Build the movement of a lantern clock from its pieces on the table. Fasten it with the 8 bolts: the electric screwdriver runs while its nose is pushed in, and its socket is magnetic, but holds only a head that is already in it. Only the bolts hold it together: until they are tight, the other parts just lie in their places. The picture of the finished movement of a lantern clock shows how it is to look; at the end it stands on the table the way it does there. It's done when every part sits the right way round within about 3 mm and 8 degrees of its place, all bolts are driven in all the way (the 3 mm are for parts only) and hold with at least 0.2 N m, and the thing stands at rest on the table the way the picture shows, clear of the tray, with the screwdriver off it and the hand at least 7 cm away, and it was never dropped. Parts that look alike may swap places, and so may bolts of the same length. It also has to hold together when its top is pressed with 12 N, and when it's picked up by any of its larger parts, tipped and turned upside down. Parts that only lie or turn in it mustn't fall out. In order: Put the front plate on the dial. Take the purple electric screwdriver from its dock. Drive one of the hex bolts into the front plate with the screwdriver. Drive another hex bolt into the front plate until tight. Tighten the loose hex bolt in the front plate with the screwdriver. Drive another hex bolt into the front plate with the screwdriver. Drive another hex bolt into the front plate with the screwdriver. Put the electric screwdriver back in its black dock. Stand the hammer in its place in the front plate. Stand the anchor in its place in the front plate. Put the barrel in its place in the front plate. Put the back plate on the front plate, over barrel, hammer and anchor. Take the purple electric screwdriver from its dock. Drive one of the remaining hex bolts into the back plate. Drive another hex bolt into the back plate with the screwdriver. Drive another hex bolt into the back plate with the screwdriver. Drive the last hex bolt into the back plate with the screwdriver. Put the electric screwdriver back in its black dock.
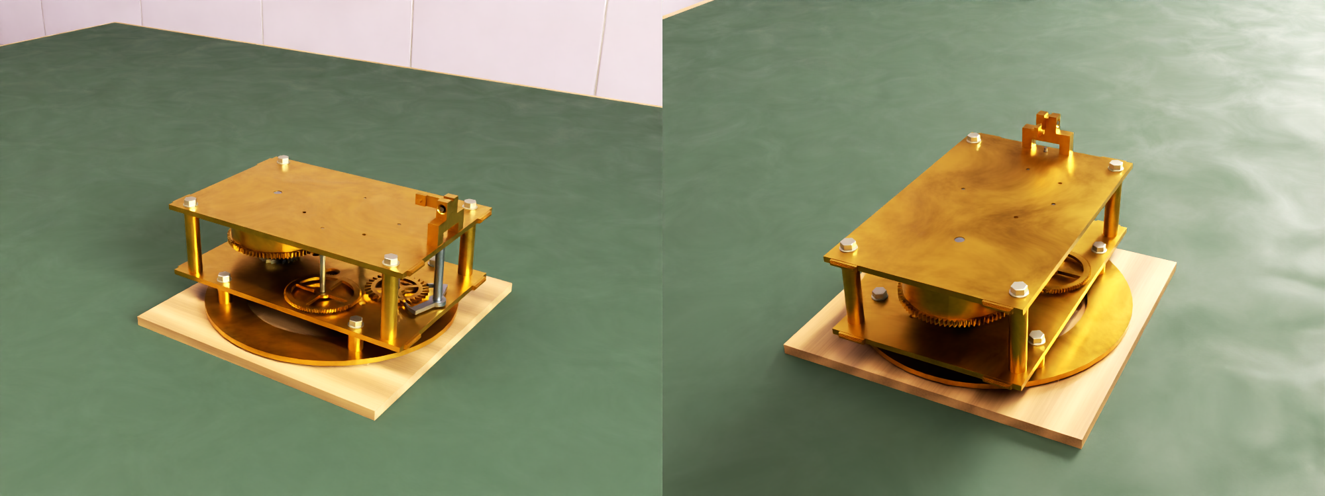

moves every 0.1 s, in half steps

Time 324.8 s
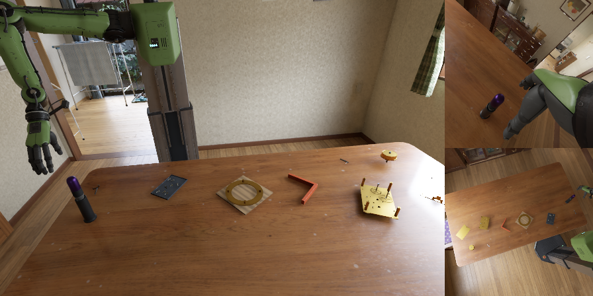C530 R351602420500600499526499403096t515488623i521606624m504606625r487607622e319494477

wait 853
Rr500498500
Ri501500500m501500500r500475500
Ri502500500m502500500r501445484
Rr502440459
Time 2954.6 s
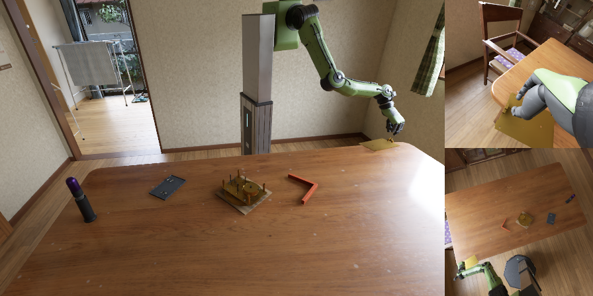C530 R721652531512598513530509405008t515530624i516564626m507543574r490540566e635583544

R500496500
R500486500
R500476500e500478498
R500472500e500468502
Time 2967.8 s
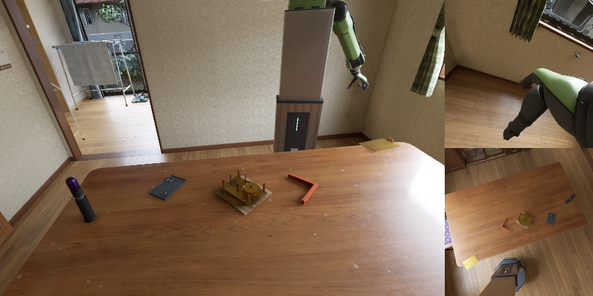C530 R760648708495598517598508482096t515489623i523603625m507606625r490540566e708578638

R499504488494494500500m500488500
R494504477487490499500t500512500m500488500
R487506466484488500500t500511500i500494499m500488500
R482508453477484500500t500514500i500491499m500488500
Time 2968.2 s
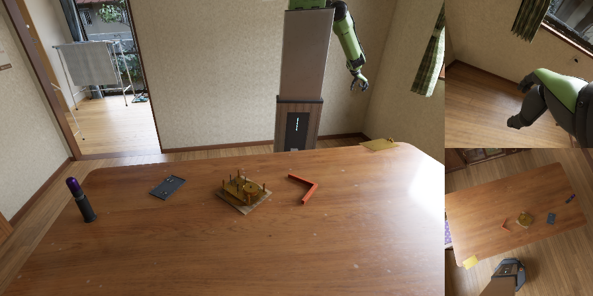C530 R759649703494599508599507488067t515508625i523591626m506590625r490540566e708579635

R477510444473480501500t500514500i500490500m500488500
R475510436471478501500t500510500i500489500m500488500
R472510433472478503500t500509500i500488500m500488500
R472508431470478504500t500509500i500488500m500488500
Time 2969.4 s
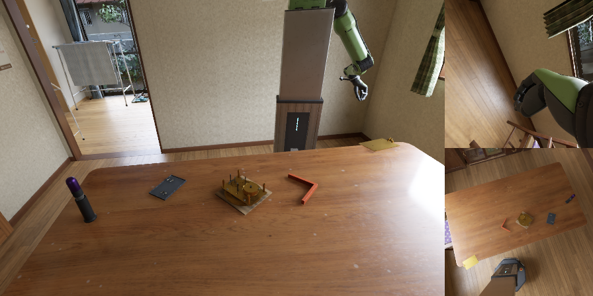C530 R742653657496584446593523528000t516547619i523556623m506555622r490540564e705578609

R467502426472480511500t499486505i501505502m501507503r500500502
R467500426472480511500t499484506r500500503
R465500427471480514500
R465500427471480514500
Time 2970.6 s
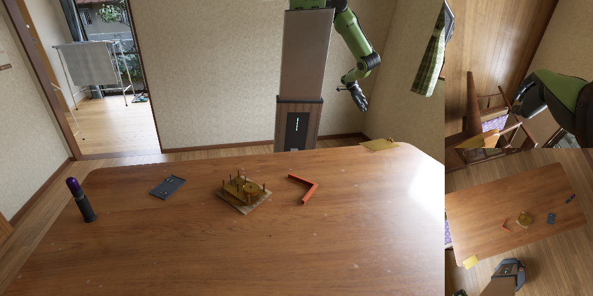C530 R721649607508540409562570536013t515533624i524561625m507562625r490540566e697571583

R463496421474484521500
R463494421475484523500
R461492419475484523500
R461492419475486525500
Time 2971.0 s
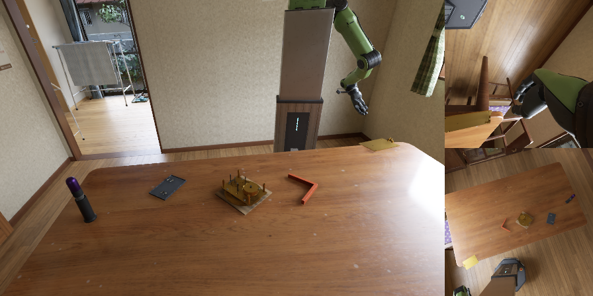C530 R714647590514524404545585528013t515533624i524561625m507562625r490540566e693567576

R460492417477486524500
R460488417477486524500
R463484419478486526500
R462486417476486527500
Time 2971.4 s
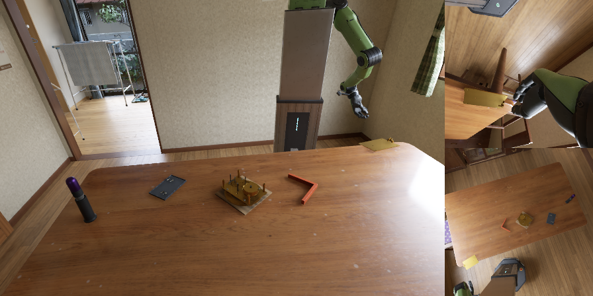C530 R707644573521512403526595517013t515533624i524561625m507562625r490540566e688562568

R462486415478488526500
R465484420480490526500
R468484430483490523500
R473486445486492518500
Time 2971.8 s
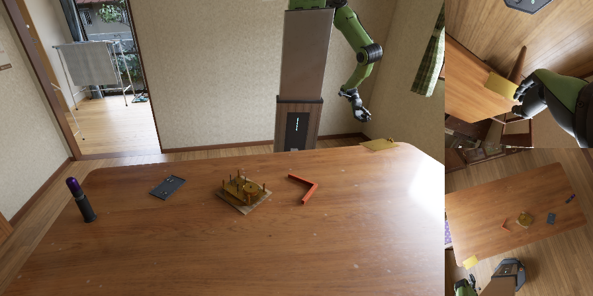C530 R700640556528502404507600504013t515533624i524561625m507562625r490540566e683557562

R478488456489496515500
R484492471492496510500
R490496484
R496498493499500502500
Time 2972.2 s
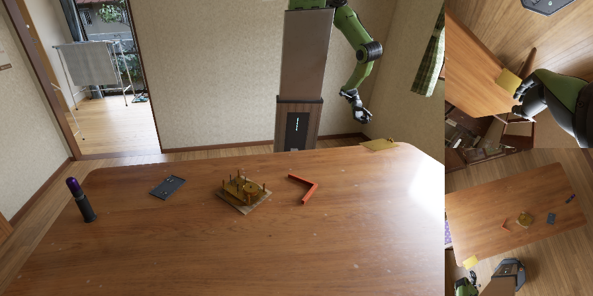C530 R697638550531499405499600499013t515533624i524561625m507562625r490540566e681555559

hold
hold
hold
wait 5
R500506500
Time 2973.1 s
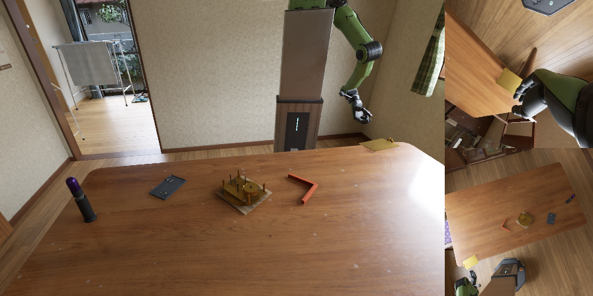C530 R697638549531499405499600498013t515533624i524561625m507562625r490540566e680555559

R500520500e500520500
R498536500e500538498
R498550500e501552498
R500556498e501558498
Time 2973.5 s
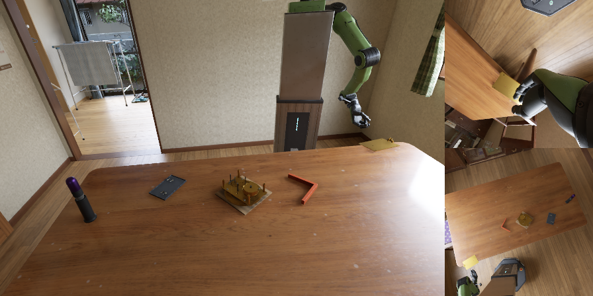C530 R697647549531499405498600498013t515533624i524561625m507562625r490540566e680561560

R500560500e501562498
R498558500e503562495
R498552500e502558493
R498540500e504548491
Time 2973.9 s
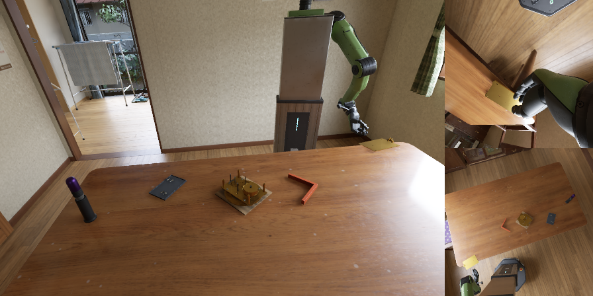C530 R697658549530499405498600498013t515533624i524561625m507562625r490540566e680573560

R498526500e506532490
hold
hold
hold
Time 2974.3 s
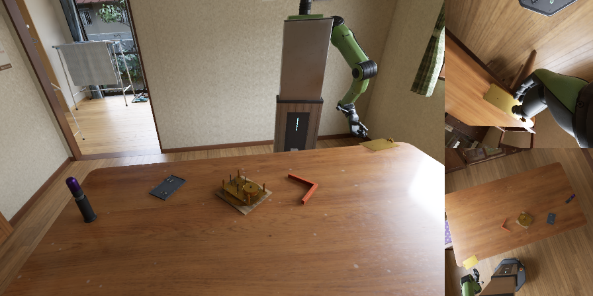C530 R697660549531499405498600498013t515533624i524561625m507562625r490540566e680577559

hold
hold
hold
R500500500
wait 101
R500502500
R501506496
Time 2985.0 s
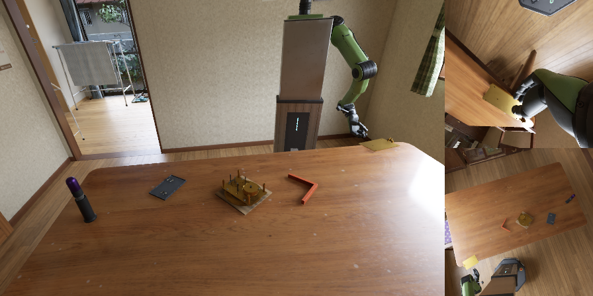C530 R697661549531499405498600498013t515533624i524561625m507562625r490540566e680577559

R502514491
R502524485500502500500
R503532481502504500500
R505538478
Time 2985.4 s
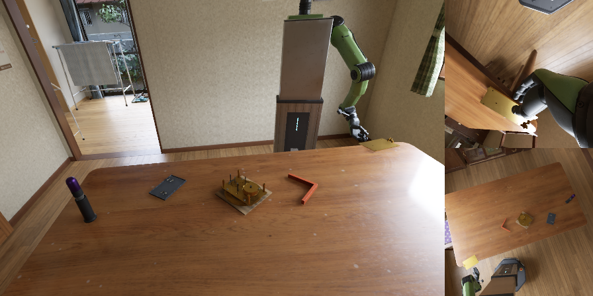C530 R697666546529499404499600499013t515533624i524561625m507562625r490540566e680579561

R506532476502502500500
R506516474
R506504474
R506498474
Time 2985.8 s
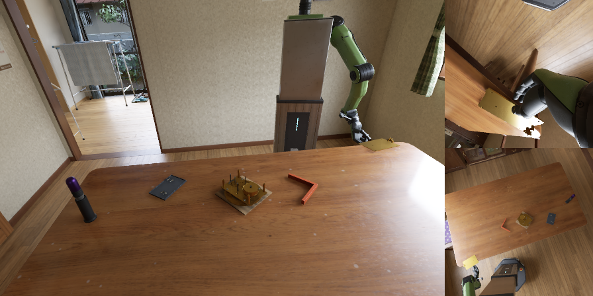C530 R699670540529500404499600499013t515533624i524561625m507562625r490540566e679580561

R506496476500498500500
R507496478
R507498480500500498500
R506498482500500498500
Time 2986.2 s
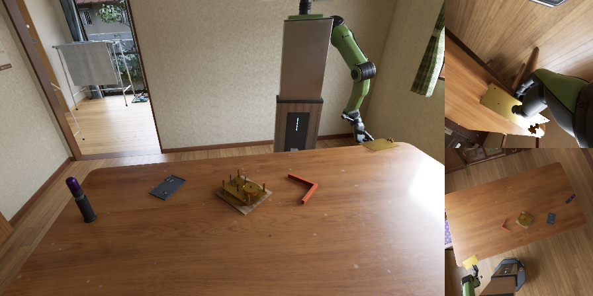C530 R700669536529499404500600499013t515533624i524561625m507562625r490540566e680579560

R503498487
R502498493
hold
hold
R500500500
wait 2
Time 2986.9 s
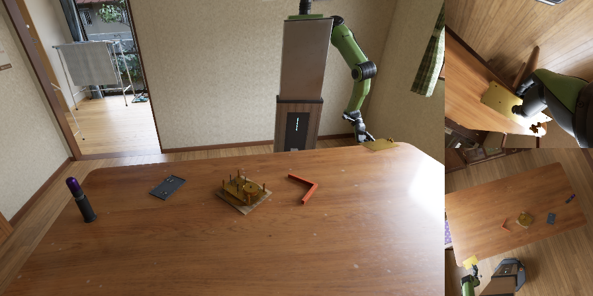C530 R701669534530499405500600499013t515533624i524561625m507562625r490540566e680578560

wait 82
Rt500503500i500498500m500498500
Rt500505500i500496500m500496500
Rt500505500i500496500
Rt500505500i500495500m500496500
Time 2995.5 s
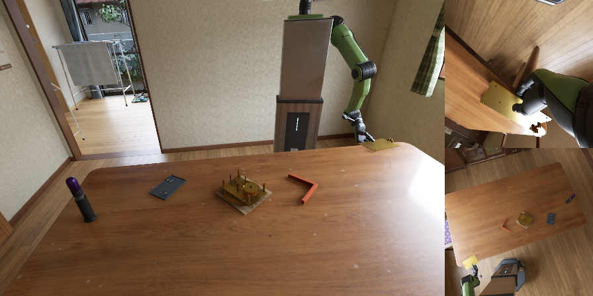C530 R701669534530499405500600499005t515537624i524557625m507558625r490540566e680578560

Rt500505500i500495500m500496500
Rt500505500i500495500m500496500
Rt500504500i500500499m500495501
Rt500506498i499497499m499498499
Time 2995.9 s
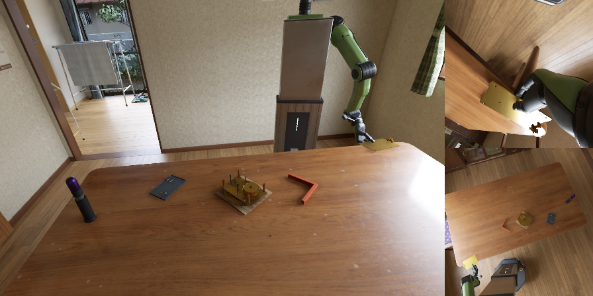C530 R701669534530499405500600499000t515540625i524555626m507555626r490540566e680578560

Rt502523490i497488495m499491495r500500498
Rt505537479i495480491m498483489r500500497
Rt506542473i495477488m498480487
Rr500500497
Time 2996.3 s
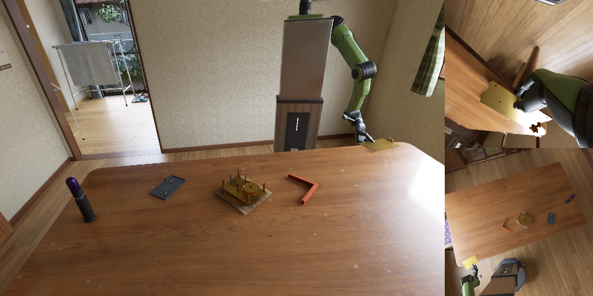C530 R701669534530499405500600499000t515543624i524554625m507554625r490540563e680578560

Rm498480487r500500497
Ri495477488
Rt507541474r500500497
hold
Rr500501497
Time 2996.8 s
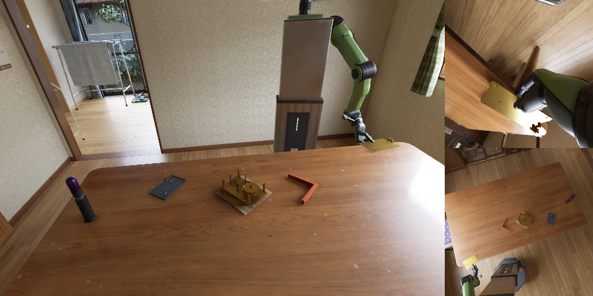C530 R701669534530499405500600499000t515543624i523554625m506554625r490540559e680578560

hold
Rr500501498
Rr500501498
hold
Rr500501499
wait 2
Rt507540475i495478489r500501500
Rt505534481i496482491m499484490
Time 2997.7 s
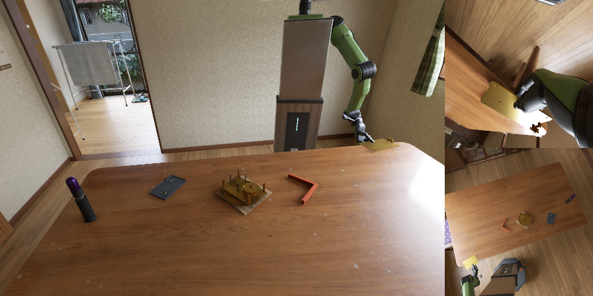C530 R701669534530499405500600499000t515542624i524554625m506554625r490543556e680578560

R500498502498500500500t504528486i497485494m499487493
R500496500493502498500t503524489i496487495m499489494
R500492500486504495500t502521491i495489496m500490495
R502492500480508495500t502518492m500491495
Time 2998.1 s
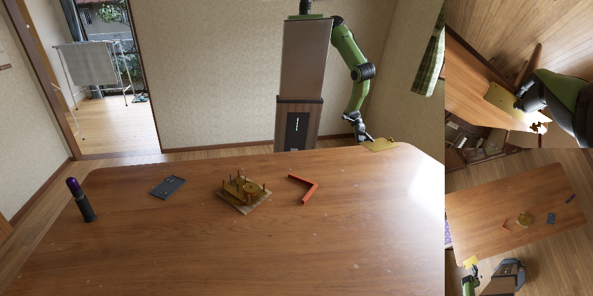C530 R701668534527493404502600493000t515542624i524554626m505555625r490543556e680580561

R502492500474510494500t502517493i497489496
R502490500474510494500t502516494m500492496
R500484500481506497500i498490496m500493497
R500480500483504496500
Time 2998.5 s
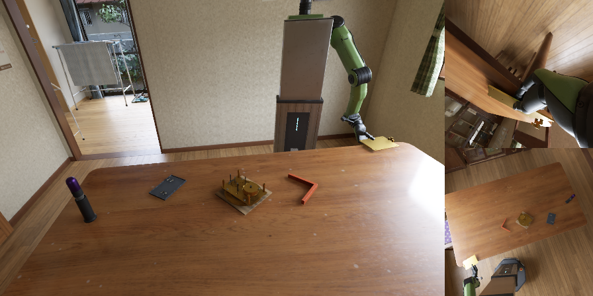C530 R701665534522477405504597477000t515540625i523553626m506555625r490543556e680586566

R500480500484504496500i499491496m500494497
R500478500487502497500t502516494i499492497
R502472500491500498500
R502470500493498498500m499492497
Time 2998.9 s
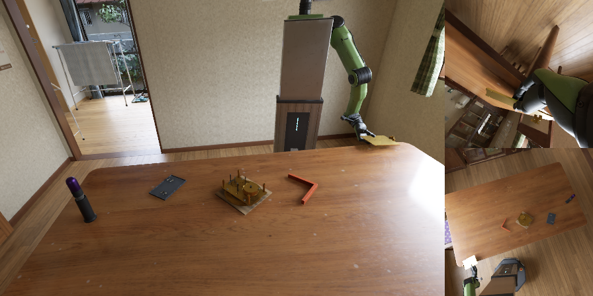C530 R701660535520469407505595470000t515541625i525553626m507556625r490543556e681586567

R502470500
R500476500496498499500i497492497
R500482498
hold
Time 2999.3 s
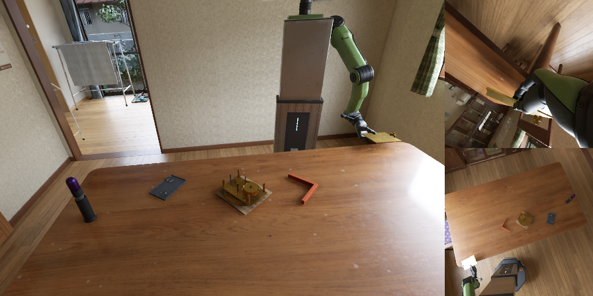C530 R700657535521468408505595468000t515541625i524554626m507556625r490543556e681583564

R502494500498500499500
hold
hold
Rt503515495
hold
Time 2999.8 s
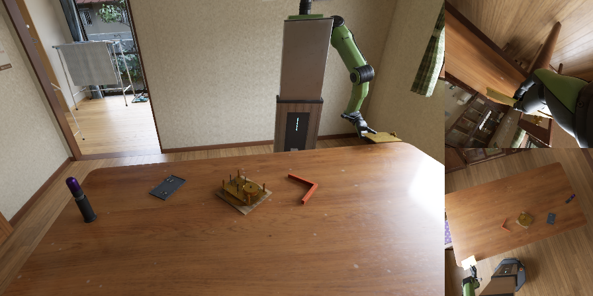C530 R701656535521467408506595468000t515541625i524554626m507556625r490543556e681583564

hold
Rt503515494
hold
hold
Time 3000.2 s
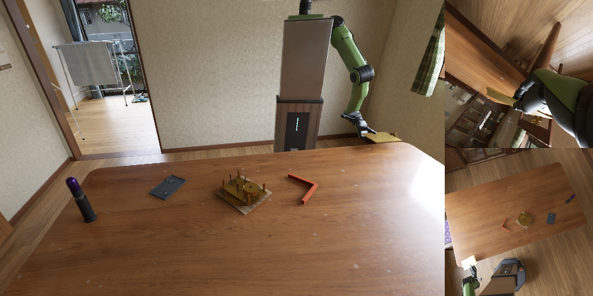C530 R701656535521467408506595468000t515541625i524554626m507556625r490543556e681583564

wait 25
Rt504515495
hold
hold
hold
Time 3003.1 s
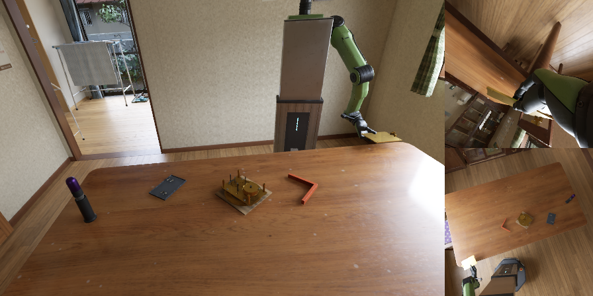C530 R701656535521467408506595468000t515541625i524554626m507556625r490543556e681583564

hold
hold
hold
hold
Rt503515494
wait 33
Ri498491496
hold
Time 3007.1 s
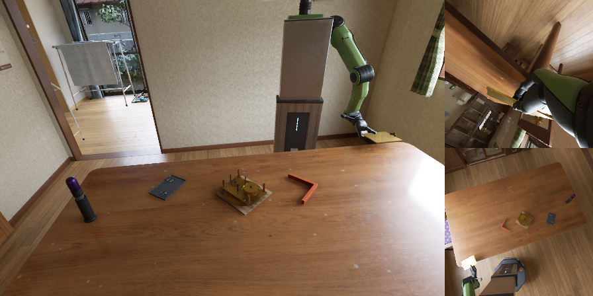C530 R701656535521467408506595468000t515541625i524554626m507556625r490543556e681583564

hold
hold
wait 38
Ri498492497
hold
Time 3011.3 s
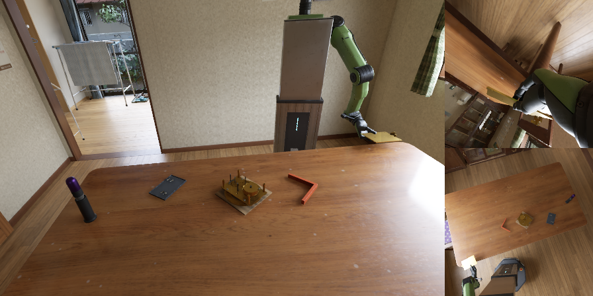C530 R701656535521467408506595468000t515541625i524554625m507556625r490543556e681583564

hold
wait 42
R500496500
R500494502500500498500
R503490503
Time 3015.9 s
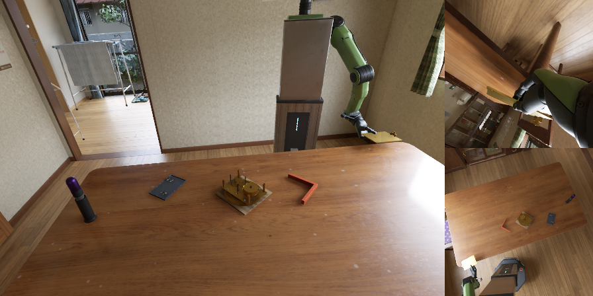C530 R701656535521467408506595468000t515541624i524554625m507556625r490543556e681583564

R503488505499498496500
R506484509500498494500
R507482511500498494500
R507480513500496494500
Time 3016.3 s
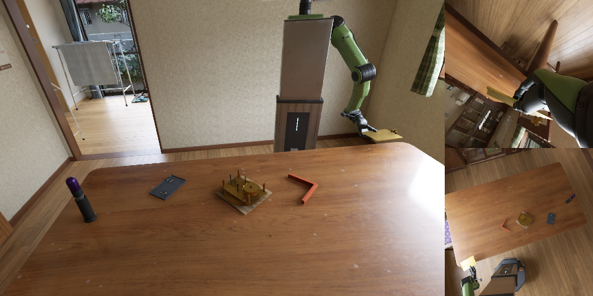C530 R702654536521468408509595469000t515541624i524554626m507556625r490543556e683581563

R507478513500496494500
R507478513500496494500
R507480511500498494500
R506484509
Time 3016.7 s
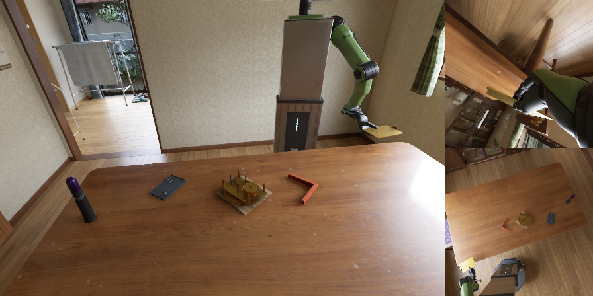C530 R703650539521469407514595471000t515541624i524554626m507556625r490543556e684578562

R504488507499498496500
R503490505
R501492504
hold
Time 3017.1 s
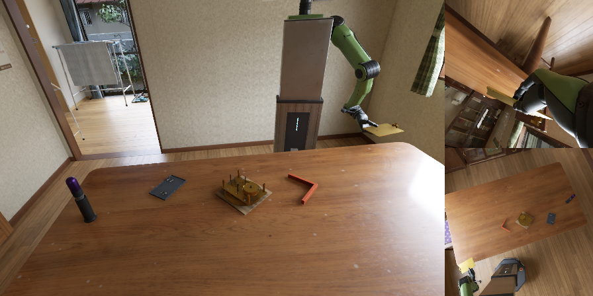C530 R704649540522468408515595471000t515541624i524554626m507556625r490543556e685577561

hold
hold
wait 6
R500492500
R500486500
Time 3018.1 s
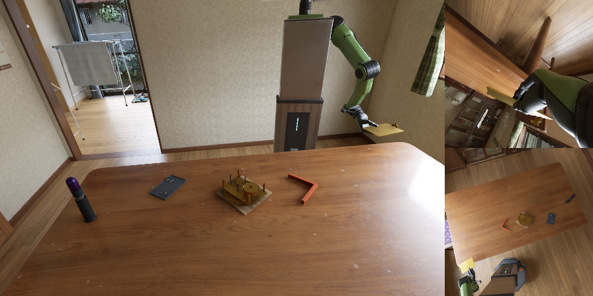C530 R704648540522468408515595471000t515541624i524554626m507556625r490543556e685577561

R502482500e502484500
R502478500
R500476500e500478502
R500478502
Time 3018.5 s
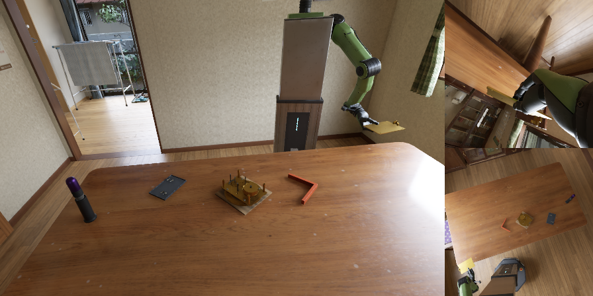C530 R704645540522468408515595471000t515541624i524554626m507556625r490543556e685574561

R500478500e500480502
R500484500
R500488500
hold
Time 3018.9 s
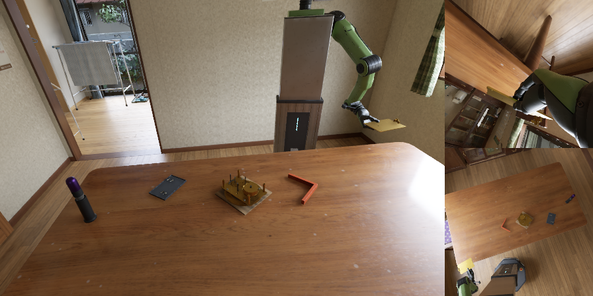C530 R704642540522468408515595471000t515541624i524554626m507556625r490543556e685571561

hold
hold
hold
hold
hold
